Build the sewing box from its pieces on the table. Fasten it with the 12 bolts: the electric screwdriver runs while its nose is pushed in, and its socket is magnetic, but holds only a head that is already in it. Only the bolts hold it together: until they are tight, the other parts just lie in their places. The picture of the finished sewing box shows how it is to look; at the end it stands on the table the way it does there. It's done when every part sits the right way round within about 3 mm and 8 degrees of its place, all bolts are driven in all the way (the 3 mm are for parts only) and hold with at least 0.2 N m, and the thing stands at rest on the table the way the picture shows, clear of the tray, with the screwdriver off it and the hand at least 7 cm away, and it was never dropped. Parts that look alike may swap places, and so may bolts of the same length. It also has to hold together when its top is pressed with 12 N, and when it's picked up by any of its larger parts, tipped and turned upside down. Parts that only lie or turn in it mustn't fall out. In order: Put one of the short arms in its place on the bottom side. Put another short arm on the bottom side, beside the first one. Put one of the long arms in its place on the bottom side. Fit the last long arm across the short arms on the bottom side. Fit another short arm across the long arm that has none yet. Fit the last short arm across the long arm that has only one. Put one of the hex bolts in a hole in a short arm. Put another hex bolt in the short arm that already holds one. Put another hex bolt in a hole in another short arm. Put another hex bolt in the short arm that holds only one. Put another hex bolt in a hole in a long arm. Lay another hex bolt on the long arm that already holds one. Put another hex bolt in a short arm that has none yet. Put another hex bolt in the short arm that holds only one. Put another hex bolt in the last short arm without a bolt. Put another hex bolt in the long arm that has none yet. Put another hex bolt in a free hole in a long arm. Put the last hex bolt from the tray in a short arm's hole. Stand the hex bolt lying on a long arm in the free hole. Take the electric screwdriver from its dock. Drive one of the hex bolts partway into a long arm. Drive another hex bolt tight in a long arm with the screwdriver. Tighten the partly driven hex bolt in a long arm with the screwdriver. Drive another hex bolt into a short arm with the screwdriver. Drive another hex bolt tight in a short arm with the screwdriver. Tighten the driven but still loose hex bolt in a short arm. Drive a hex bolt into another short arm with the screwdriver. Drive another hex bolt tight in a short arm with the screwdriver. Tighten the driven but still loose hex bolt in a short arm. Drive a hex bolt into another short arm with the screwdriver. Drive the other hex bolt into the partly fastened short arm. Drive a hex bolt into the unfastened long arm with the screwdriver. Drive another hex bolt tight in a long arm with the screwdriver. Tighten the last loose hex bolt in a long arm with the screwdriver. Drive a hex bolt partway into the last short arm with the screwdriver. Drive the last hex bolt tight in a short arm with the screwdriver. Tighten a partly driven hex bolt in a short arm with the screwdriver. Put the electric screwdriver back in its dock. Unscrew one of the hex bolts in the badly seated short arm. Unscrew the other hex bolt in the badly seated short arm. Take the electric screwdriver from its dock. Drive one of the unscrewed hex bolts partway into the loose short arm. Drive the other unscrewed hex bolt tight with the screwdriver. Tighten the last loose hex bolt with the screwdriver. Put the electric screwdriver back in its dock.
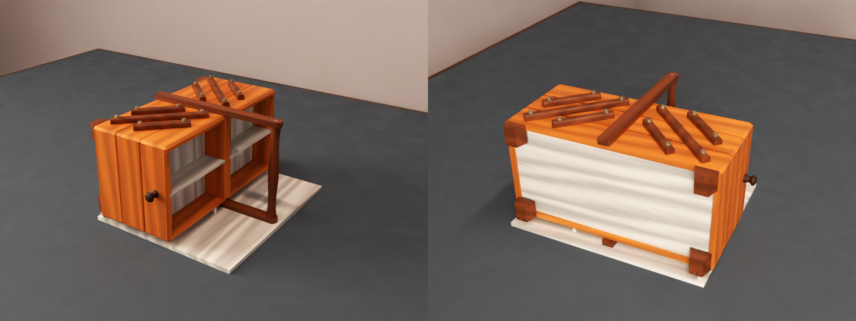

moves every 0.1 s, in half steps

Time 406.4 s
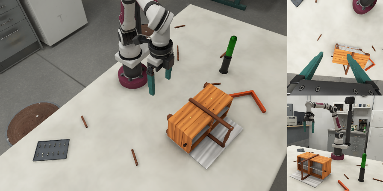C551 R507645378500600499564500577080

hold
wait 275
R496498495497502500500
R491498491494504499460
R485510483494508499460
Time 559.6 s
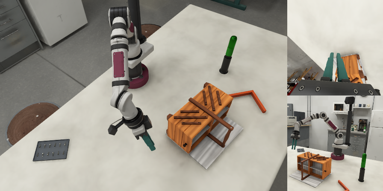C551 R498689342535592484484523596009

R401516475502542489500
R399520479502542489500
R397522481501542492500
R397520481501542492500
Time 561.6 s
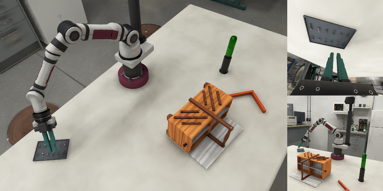C551 R392716354510582444598502521009

R466536522502516496500
R482526513502508499500
R492514506500504500500
hold
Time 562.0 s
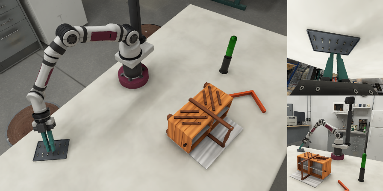C551 R387722358507582444599500513009

R500502500
R502500499
hold
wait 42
R500502500
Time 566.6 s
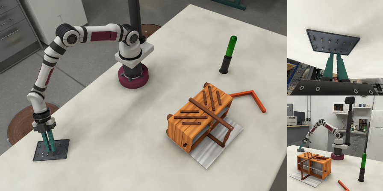C551 R387722357507582444599500513009

R499506498
R498512494
R500518493500498500500
R500520493
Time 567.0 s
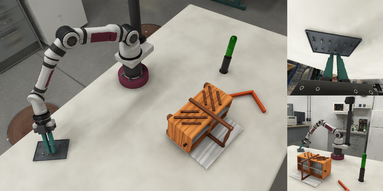C551 R387725357507582444599500513009

R499514496
R499510498
R500506500
hold
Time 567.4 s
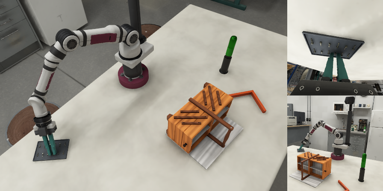C551 R387727356508582444599500514009

hold
R500500500500500500496
hold
hold
hold
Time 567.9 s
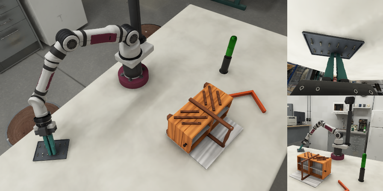C551 R387727356508582444599500513006

hold
R500500500500500500497
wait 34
R500498500
R500494500
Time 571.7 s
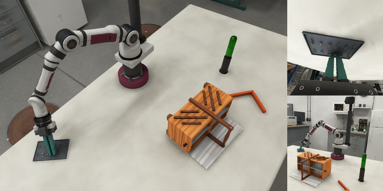C551 R387727356508582444599500514006

R502488499
R505480496
R516470491500502497500
R534460483500504493500
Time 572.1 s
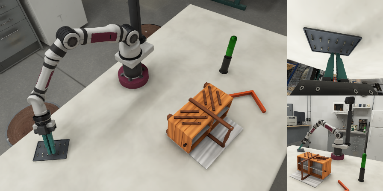C551 R388723355508582444599500513006

R553458471499508488500
R569458462500510483500
R581460459499512478500
R592462456500514476500
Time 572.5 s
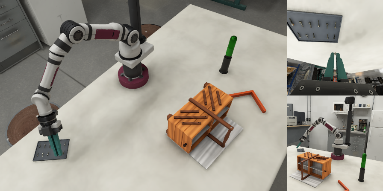C551 R403714348512581443599489505006

R597462457503514473500
R599464463505512472500
R598468469505512472500
R599470470506514474500
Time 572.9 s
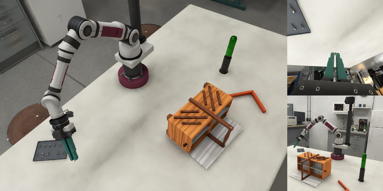C551 R423706340521579443595470494006

R600470475507514473500
R599472480507512473500
R602474483507512473500
R604474484510512473500
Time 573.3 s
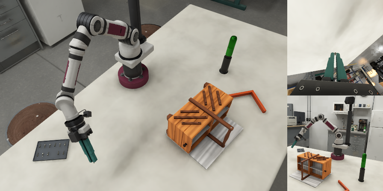C551 R445700335530578445587454482006

R605474488512512472500
R608476496513512471500
R608476503514512472500
R606476507516512474500
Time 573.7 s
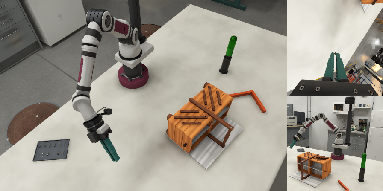C551 R468695334540576449574441469006

R603474509517512473500
R605474513519512472500
R606476520520512473500
R606480527521512475500
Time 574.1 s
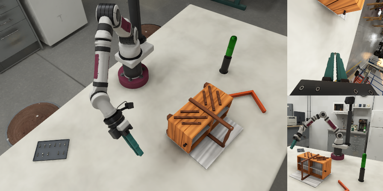C551 R490689337549574455559433454006

R604482531522512476500
R599482535522510476500
R598482540525510477500
R602478545528512477500
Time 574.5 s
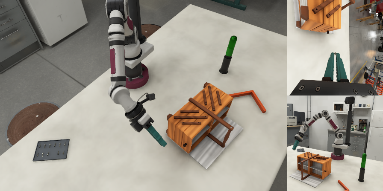C551 R512685344557573462543434438006

R604478551528512477500
R605478553529510479500
R599484555530510481500
R591488558532510482500
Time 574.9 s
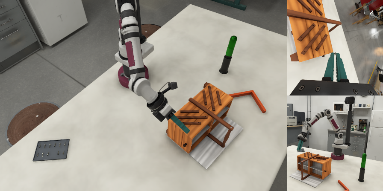C551 R531681354563572471529443423006

R587492563534510483500
R585492567535510484500
R582494569537510486500
R577496573538510487500
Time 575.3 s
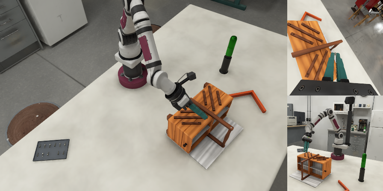C551 R551679369570570484515464408006

R573500573539510489500
R568504574539510492500
R558514569536508496500
R543522556529506499500
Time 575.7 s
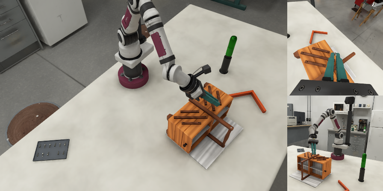C551 R564680383572569496507486401006

R526524540522504499500
R511520522
R504514509504500499500
hold
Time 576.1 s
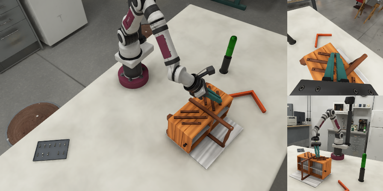C551 R569685390572569503504499400006

hold
hold
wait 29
R500502497499500498500
R500504497
